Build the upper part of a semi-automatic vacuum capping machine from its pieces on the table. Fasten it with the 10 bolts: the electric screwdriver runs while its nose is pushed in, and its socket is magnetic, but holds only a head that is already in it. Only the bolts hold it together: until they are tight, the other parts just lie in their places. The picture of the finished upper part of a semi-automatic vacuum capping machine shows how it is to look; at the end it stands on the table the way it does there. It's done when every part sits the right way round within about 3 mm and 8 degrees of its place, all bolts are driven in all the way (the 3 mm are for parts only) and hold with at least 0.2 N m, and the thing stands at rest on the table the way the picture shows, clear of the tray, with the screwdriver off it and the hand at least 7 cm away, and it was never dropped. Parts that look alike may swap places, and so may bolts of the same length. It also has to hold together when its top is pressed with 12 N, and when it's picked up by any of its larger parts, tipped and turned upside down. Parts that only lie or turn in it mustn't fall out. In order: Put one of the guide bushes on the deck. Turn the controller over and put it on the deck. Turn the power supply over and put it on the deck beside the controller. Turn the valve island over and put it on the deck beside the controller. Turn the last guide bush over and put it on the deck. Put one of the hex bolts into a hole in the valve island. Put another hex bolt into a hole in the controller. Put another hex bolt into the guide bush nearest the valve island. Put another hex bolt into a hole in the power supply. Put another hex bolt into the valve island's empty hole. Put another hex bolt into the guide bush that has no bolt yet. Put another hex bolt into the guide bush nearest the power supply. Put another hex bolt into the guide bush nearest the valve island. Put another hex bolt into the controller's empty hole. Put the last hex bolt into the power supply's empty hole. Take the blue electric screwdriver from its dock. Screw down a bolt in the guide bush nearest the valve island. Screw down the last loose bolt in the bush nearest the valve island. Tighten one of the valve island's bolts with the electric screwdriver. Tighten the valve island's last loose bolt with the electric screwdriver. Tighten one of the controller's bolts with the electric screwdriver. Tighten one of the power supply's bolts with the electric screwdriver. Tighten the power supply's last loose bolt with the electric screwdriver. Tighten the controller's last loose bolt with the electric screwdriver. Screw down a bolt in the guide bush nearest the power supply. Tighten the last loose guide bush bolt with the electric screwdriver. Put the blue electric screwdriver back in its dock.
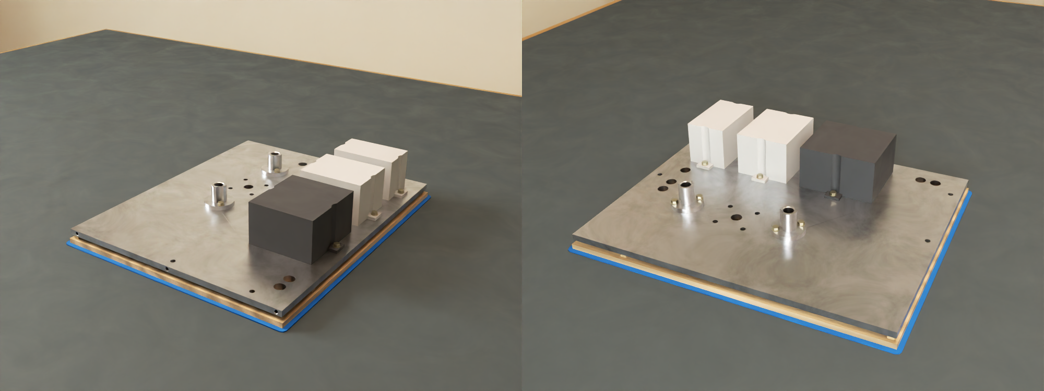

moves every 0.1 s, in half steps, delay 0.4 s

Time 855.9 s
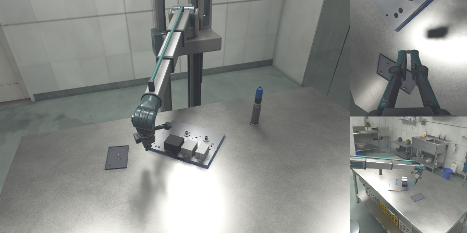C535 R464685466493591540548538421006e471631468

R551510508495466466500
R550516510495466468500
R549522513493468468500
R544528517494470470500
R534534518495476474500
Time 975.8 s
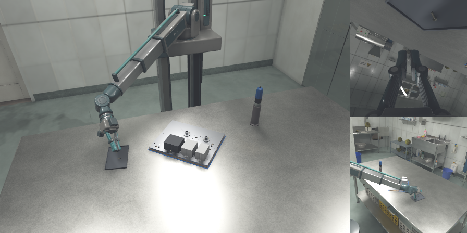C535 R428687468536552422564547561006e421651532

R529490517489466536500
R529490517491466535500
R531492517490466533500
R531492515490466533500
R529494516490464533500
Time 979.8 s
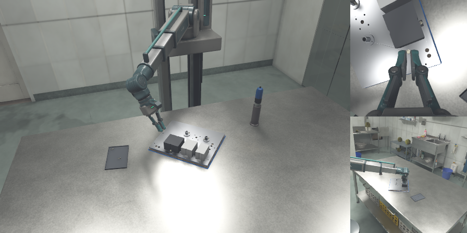C535 R476681493541588479435513425006e460627529

R533508516494452513500
R534510518495452510500
R534510518495452510500
R534512518495452510500
R534514518497452510500
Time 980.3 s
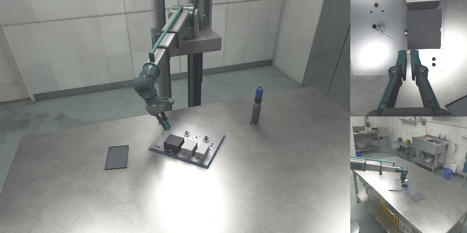C535 R483682496538592488463503407006e468627527

R534518518497452510500
R533522516499452509500
R534528518501452508500
R531532517502454506500
R528534514501458504500
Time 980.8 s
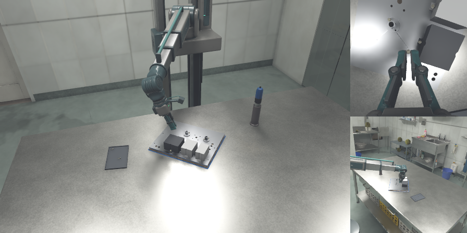C535 R490685500533594497496498400006e476628526

R525536511501466504500
R520536508
R517532507
R510522503
hold
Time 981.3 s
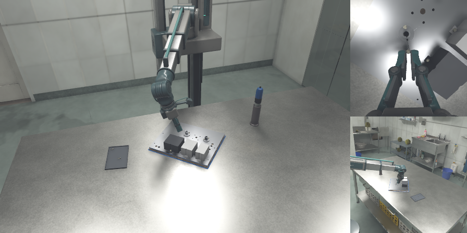C535 R496691503528596507528499404006e484633523

hold
hold
hold
hold
hold
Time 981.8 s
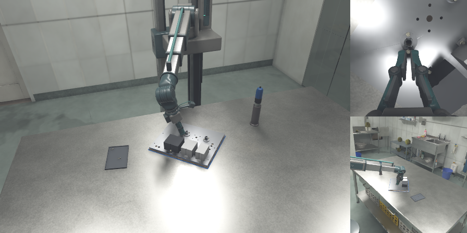C535 R498695504528596509531500405006e486636523

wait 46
R503502501
R506506500497502499500
hold
hold
R502502499498500501500
hold
hold
hold
hold
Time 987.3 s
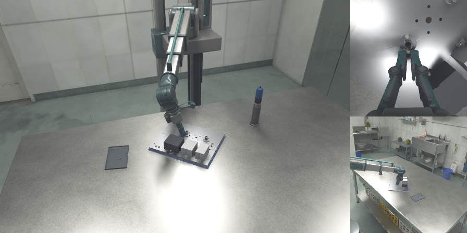C535 R499696504528596507531498405006e486637524

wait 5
R500504500
R500510500
R500514500
R500512500
hold
hold
hold
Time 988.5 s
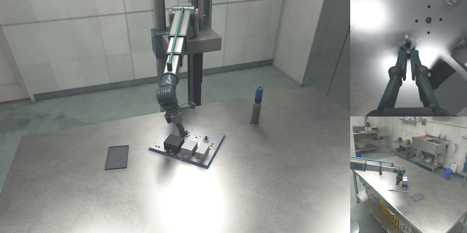C535 R499697504528596507531498405006e487638524

hold
hold
hold
hold
hold
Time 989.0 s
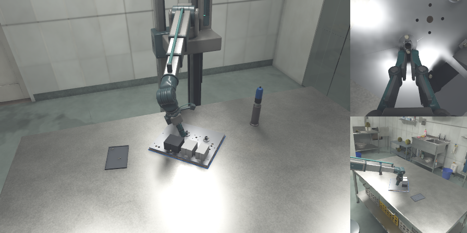C535 R499698504528596507531498405006e487639524

hold
hold
hold
hold
hold
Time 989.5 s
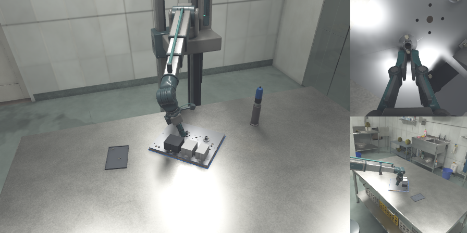C535 R499698504528596507531498405006e487639524

hold
hold
hold
hold
hold
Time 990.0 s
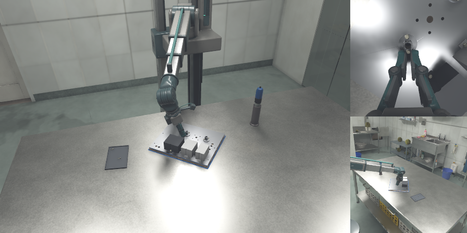C535 R499698504528596507531498405006e487639524

hold
hold
hold
hold
hold
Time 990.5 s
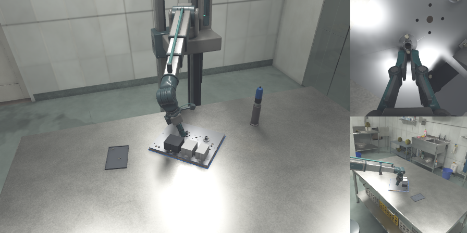C535 R499698504528596507531498405006e487639524

hold
hold
hold
hold
hold
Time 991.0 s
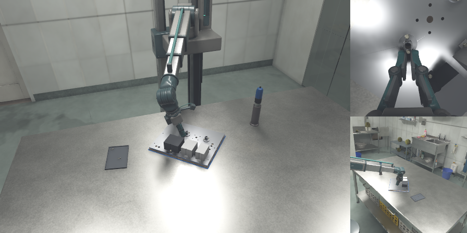C535 R499698504528596507531498405006e487639524

hold
hold
hold
hold
hold
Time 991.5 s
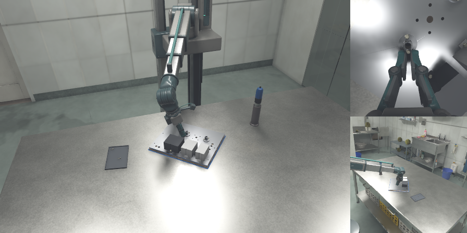C535 R499698504528596507531498405006e487639524

hold
hold
hold
hold
hold
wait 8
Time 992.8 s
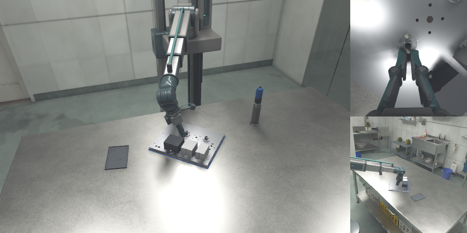C535 R499698504528596507531498405006e487639524

hold
hold
hold
hold
hold
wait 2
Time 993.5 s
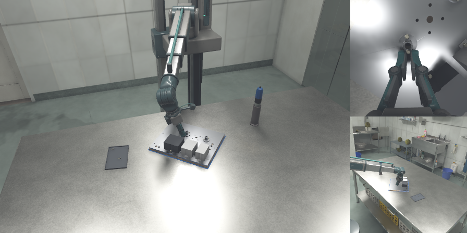C535 R499698504528596507531498405006e487639524

hold
hold
hold
hold
hold
hold
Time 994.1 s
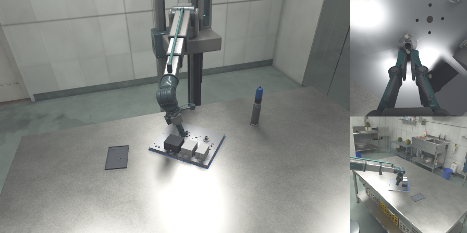C535 R499698504528596507531498405006e487639524

hold
hold
R500502500500500500506
hold
hold
hold
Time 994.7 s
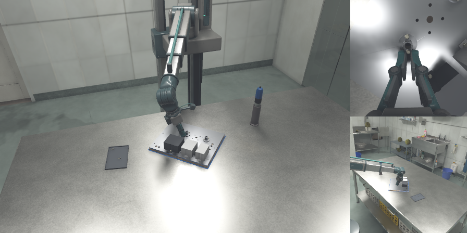C535 R499698504528596507531498405006e487639524

R500498500500500500511
R496482499
R489460498499502503500
R476438491496504512500
R464426487493506523500
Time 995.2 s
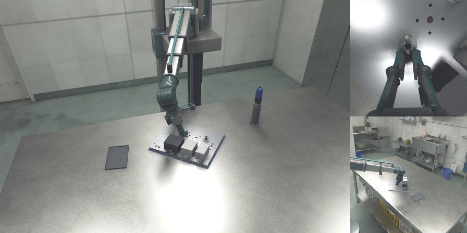C535 R499698504528596507531498405021e487639524

R450424477492508532500
R436430469492512539500
R428442461495514542500
R422454459496516544500
R422466457498518543500
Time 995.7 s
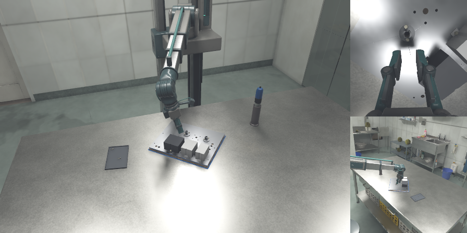C535 R494687502518598503528498404024e487628524

R420472458496518544500
R420480458497518546500
R419486462499516545500
R421492462499516545500
R421496462499516545500
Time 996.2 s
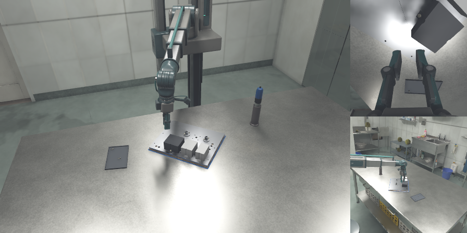C535 R479677494488599500517502401024e488619518

R422500459497516546500
R422502459497514546500
R422506457497514546500
R420512458497514546500
R419520456497512546500
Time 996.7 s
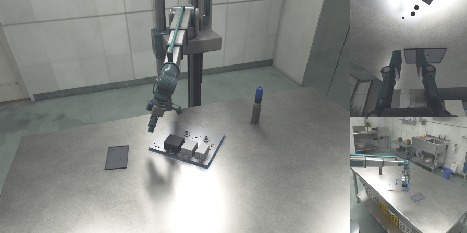C535 R462676486458591502504504400024e488622509

R417526457497512546500
R417536457499510545500
R420546458500508542500
R432556462500506538500
R445564470501502534500
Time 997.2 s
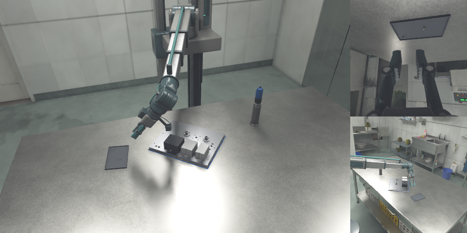C535 R446678477432573506493501400024e487633498

R464566481503500528500
R479562488503498522500
R490556495503498514500
R496546499
R499532503
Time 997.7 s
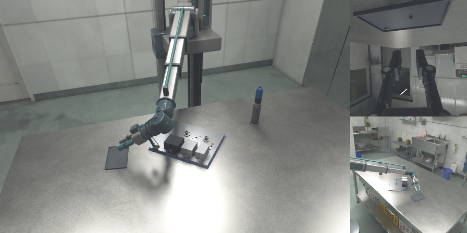C535 R432690470415552509489499401024e483653488

hold
hold
hold
R500500500
hold
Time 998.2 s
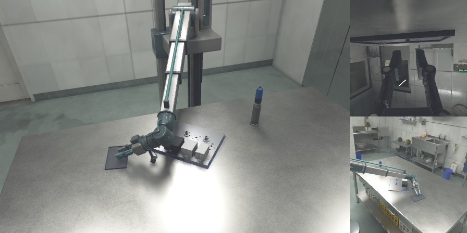C535 R431699469412547509490500401024e483664488

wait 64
R500506500500500500488
R497516499
R497522499
R497522499
R499514498
R500508500
hold
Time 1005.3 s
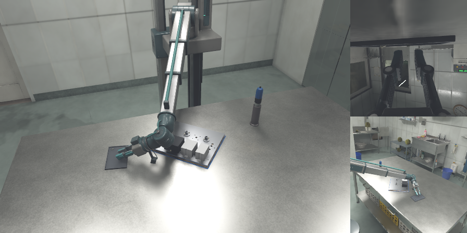C535 R431701469412547509490500401012e483666488

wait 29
R500502500500500500494
hold
hold
hold
R499494498
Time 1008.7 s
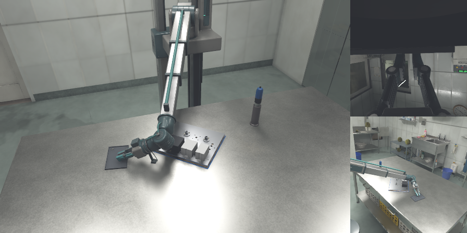C535 R431703469412547509490500400012e483668487

R500472500501500497500
R510450499505500490500
R529436498511498482500
R551440493516494473500
R566452488521490468500
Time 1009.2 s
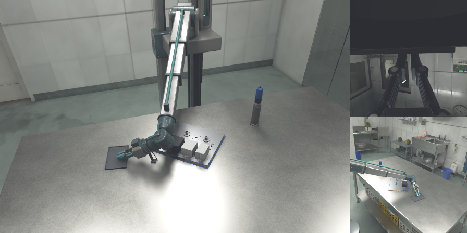C535 R431702469412547509490500400007e483667487

R574464487524486464500
R576474487523484462500
R572482488523482462500
R568488487523482462500
R564492489523482462500
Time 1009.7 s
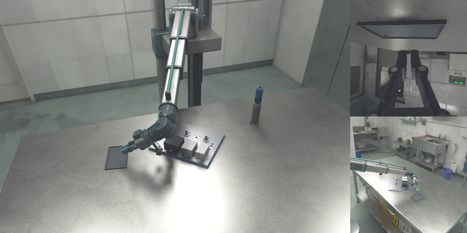C535 R440690468421561511496512401007e487650485

R562494489523480462500
R562494489521478463500
R560496490520478461500
R559496488519478462500
R557496489519476462500
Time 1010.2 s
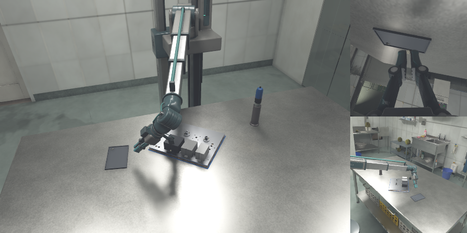C535 R454687465438578513514528405007e491639482

R557496489517476463500
R557496489515474463500
R557496489515474463500
R557496489512474462500
R558498491512474462500
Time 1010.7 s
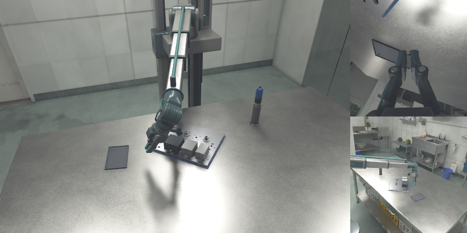C535 R467686463458589516538533414007e492632478

R560500490510472463500
R561502492510472463500
R563502491508470463500
R563504493508470463500
R564506497508470463500
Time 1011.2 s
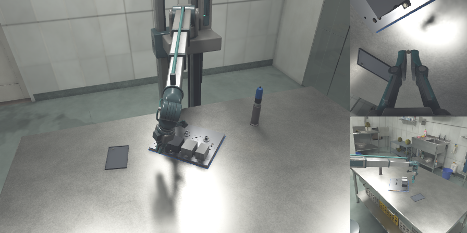C535 R479686461480596519561528426007e492628474

R565512499507472464500
R564520501507472466500
R558528508508476468500
R545534514507480472500
R529538517505486479500
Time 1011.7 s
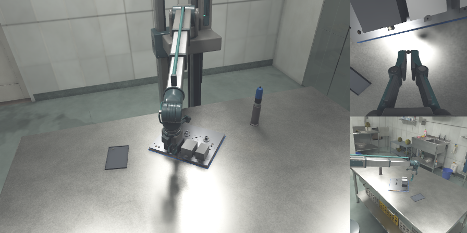C535 R492686460500597523581513443007e493629471

R519538519
R512534515
R508522510
hold
hold
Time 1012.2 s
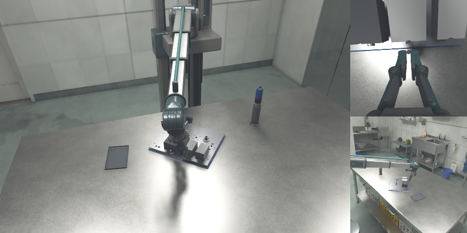C535 R500693462514595528589500455007e494636470

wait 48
R500502500
R501506502501500497500
R501508504501502497500
hold
hold
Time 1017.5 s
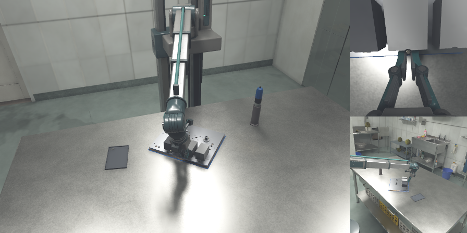C535 R501696463515595528589500455007e494639472

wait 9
R500502500
R500508500
R500512500
R500512500
R500508500
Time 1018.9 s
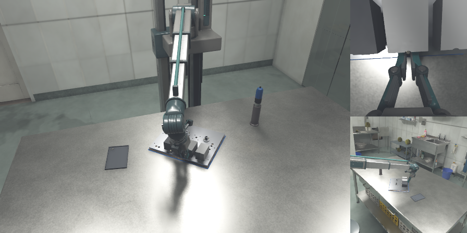C535 R501697464516594529589499454007e494640472

hold
hold
hold
hold
hold
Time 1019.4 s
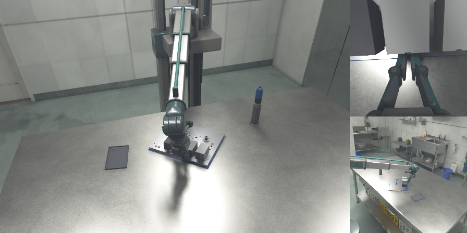C535 R501699464516594529589499454007e494641472

hold
hold
hold
hold
hold
hold
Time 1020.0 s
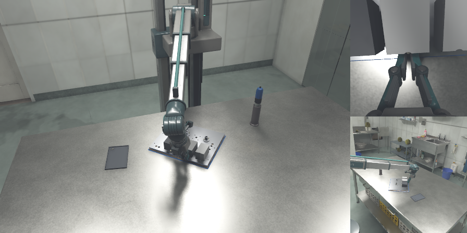C535 R501699464516594529589499454007e494641472

hold
hold
hold
hold
hold
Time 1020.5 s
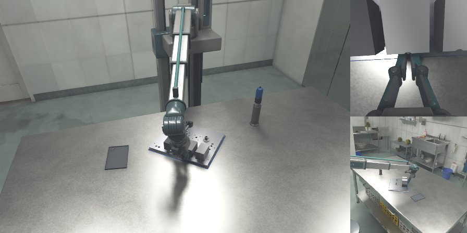C535 R501699464516594529589499454007e494641472

hold
hold
hold
hold
hold
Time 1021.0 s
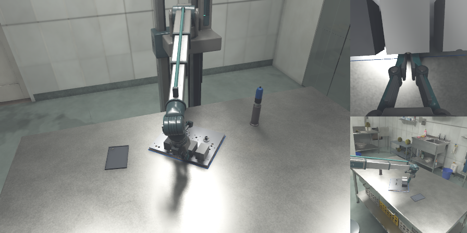C535 R501699464516594529589499454007e494641472

hold
hold
hold
hold
hold
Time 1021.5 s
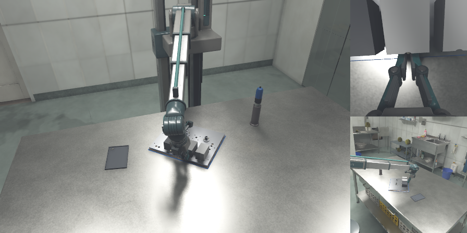C535 R501699464516594529589499454007e494641472

hold
hold
hold
hold
hold
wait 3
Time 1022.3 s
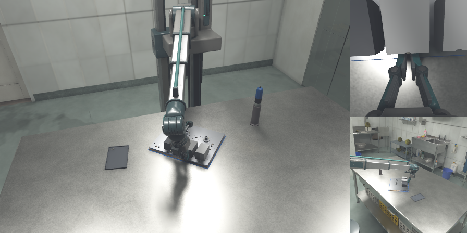C535 R501699464516594529589499454007e494641472

hold
hold
hold
hold
hold
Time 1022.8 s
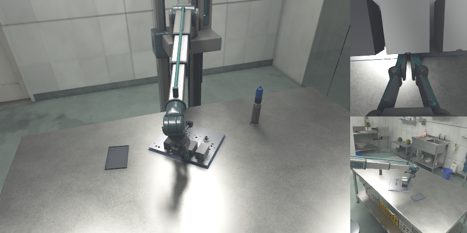C535 R501699464516594529589499454007e494641472

hold
hold
hold
hold
hold
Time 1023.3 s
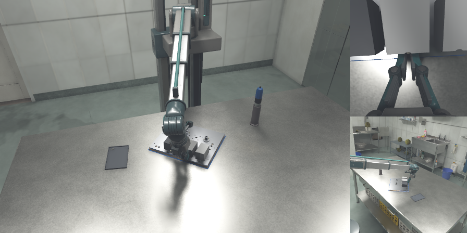C535 R501699464516594529589499454007e494641472

hold
hold
hold
hold
hold
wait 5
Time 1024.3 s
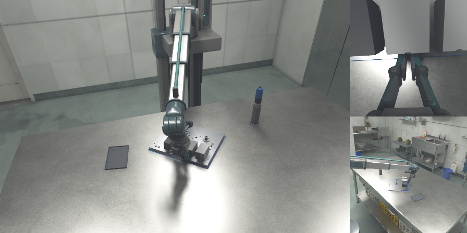C535 R501699464516594529589499454007e494641472

hold
hold
hold
hold
hold
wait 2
